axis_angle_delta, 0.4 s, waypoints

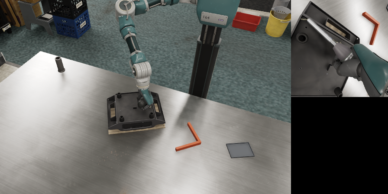R 581 -209 95, 38 -45 -81, -17 83 -54, 0, tips 36 64 103, 19 34 74, 5 34 74, -9 30 72, -22 28 70. Base. Camera 1330 145 1010, -65 -27 -71, -39 92 1

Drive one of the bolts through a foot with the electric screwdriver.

position: 0.0 1.8 -0.4; rotation: 0.87 0.14 0.48 18.1; thumb: -0.3 1.0 -0.7; index: 0.0 0.8 -2.2; middle: 0.0 0.7 -2.3; ring: -0.2 0.9 -2.5; little: 0.0 1.2 -2.6
